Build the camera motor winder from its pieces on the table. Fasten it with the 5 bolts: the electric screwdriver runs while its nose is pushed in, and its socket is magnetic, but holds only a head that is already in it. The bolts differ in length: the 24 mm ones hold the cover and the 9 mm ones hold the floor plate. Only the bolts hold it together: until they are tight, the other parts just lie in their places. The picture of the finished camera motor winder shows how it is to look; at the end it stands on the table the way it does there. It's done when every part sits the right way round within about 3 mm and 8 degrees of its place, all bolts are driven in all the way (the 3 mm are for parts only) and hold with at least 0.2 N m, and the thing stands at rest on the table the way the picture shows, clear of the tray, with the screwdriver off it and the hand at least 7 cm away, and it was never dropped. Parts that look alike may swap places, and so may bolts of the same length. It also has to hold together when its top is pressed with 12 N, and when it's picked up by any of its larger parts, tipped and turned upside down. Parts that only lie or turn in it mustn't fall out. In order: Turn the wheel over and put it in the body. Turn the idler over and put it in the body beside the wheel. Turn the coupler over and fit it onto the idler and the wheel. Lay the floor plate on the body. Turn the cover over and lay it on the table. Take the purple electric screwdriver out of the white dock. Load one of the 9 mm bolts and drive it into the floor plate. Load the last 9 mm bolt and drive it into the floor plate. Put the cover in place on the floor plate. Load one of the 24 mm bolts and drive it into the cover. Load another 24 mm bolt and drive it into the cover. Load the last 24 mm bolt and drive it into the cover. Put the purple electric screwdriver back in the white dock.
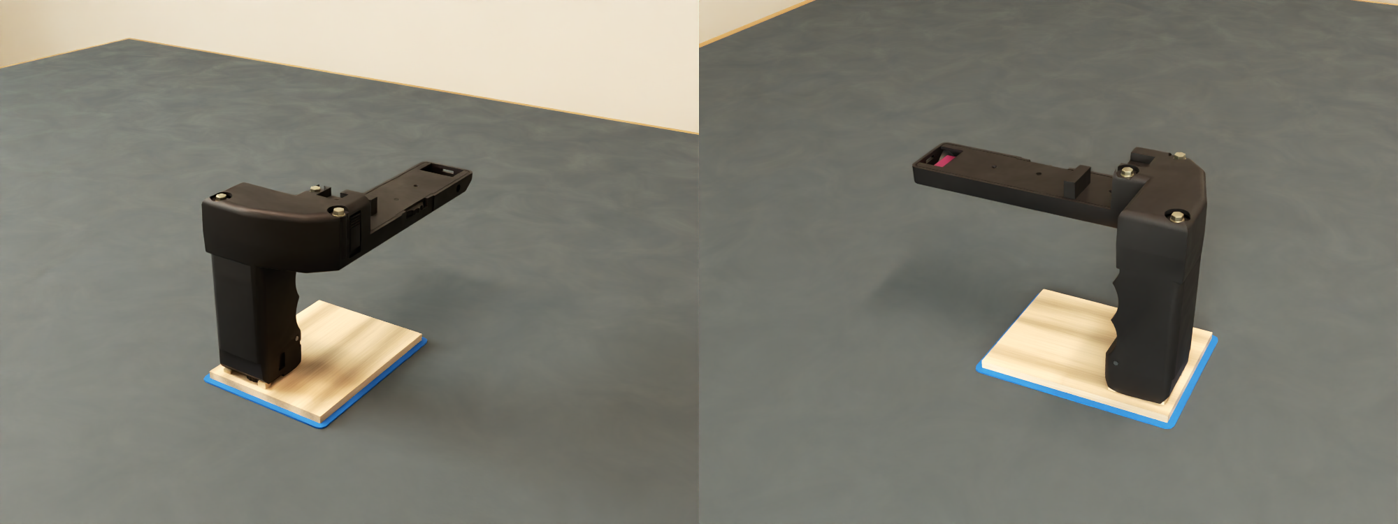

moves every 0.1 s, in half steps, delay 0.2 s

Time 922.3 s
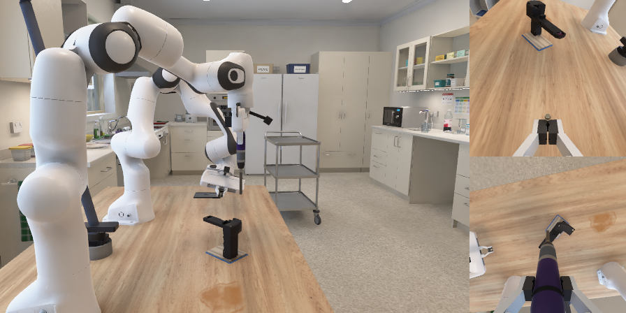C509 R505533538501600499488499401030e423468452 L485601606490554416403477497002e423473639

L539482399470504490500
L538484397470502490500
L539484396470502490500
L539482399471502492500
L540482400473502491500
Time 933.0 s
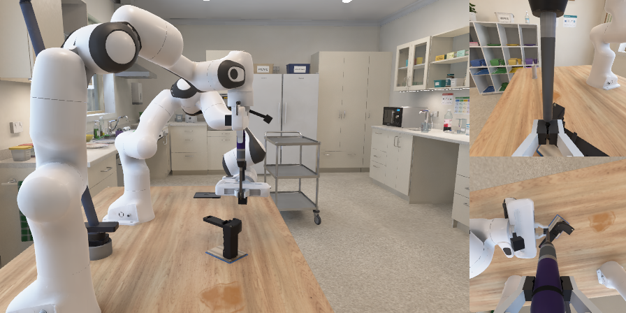C509 R505532538501600499488499401030e423468452 L505580537488505401401500512003e448493643

hold
L498496501
hold
L500498500
hold
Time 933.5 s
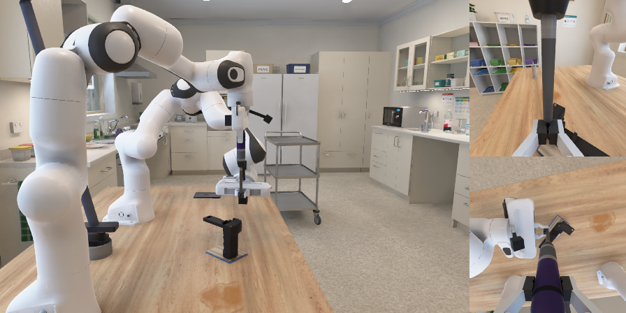C509 R505532538501600499488499401030e423468452 L505580537488504401401500512003e448493643

L502500499
L500502500
L500504500
L500504500
hold
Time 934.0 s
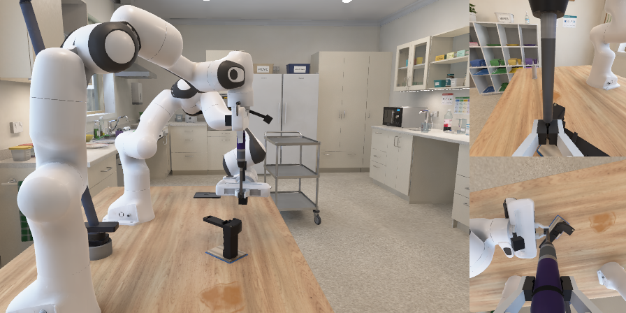C509 R506532538501600499488499401030e423468452 L505580537488504401401500512003e448493643

hold
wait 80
L500500500500500500514
L500500500500500500512
hold
hold
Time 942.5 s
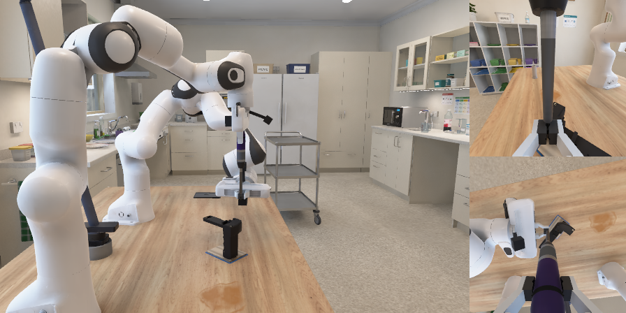C509 R506533538501600499488499401030e423468452 L505581537488504401401500512002e449494643

L501500502
R500498496 L500502504
R498496492 L499506510
R497496483 L495514510503500501500
R497502476 L489524509509500499494
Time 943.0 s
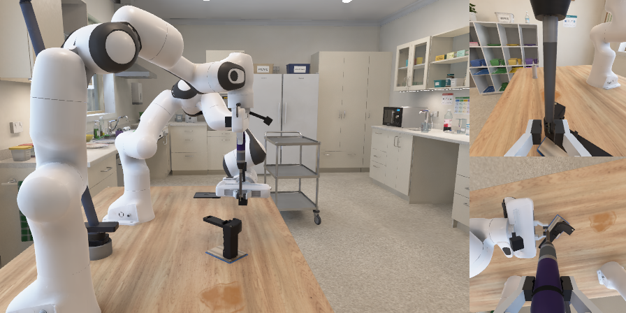C509 R505533538501600499488499401030e423468451 L506581537488504401401500512014e449494643

R498514471 L478534499517500497500
R498526471 L471542492521500496500
R497534469 L466542483524500497496
R499538472 L469540479522500498497
R499534479 L478532476515500498500
